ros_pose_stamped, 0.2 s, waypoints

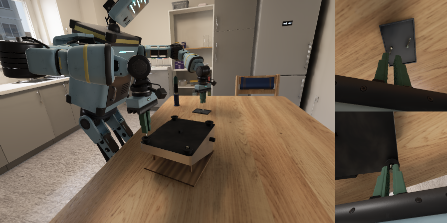R 424 -448 173, 0 0 -100, -18 -98 0, 8. L 565 223 73, 0 0 -100, -67 -74 0, 12. Base. Camera 652 -931 419, -27 90 -34, 96 27 -7
right_pose: {position: {x: 0.4235, y: -0.4477, z: 0.1734}, orientation: {x: 0.996, y: -0.088, z: 0.002, w: 0.000}}
right_gripper: {position: 0.0084}
left_pose: {position: {x: 0.5653, y: 0.2227, z: 0.0725}, orientation: {x: 0.933, y: -0.360, z: 0.001, w: 0.000}}
left_gripper: {position: 0.0119}
base: {forward: 0.0000, left: 0.0000, turn_left: 0.000}

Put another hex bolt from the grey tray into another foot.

right_pose: {position: {x: 0.4212, y: -0.4475, z: 0.1704}, orientation: {x: 0.996, y: -0.088, z: 0.002, w: 0.000}}
right_gripper: {position: 0.0002}
base: {forward: 0.0000, left: -0.0001, turn_left: 0.000}
